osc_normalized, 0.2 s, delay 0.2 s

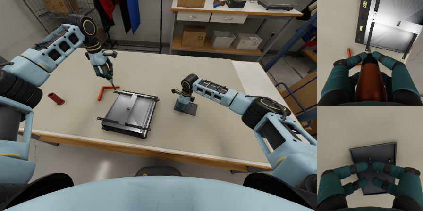R 531 -161 13, 0 -1 -100, 87 -49 0, 8, tips 19 -12 109, 19 12 109, -19 12 109, -19 -12 109. L 584 274 235, -2 -2 -100, -100 0 2, 9, tips 21 12 129, 19 -13 130, -19 -4 129, -19 6 130. Base. Head 0 55. Camera 127 1 609, 57 0 -82, 0 -100 0

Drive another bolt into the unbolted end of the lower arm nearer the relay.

[0.000, 0.000, 0.000, 0.000, 0.000, 0.000, 0.86, 0.000, 0.000, 0.000, 0.000, 0.000, 0.000, 0.000, 0.000, 0.000, 0.000, 0.000, 0.000, 0.002, -0.004, -0.006, 0.000, 0.000, 0.000, 1.00, 0.000, 0.000, 0.000, 0.000, 0.000, 0.000, 0.000, 0.000, 0.000, 0.000, 0.000, 0.000, 0.000, 0.000, 0.000, 0.000, 0.000]
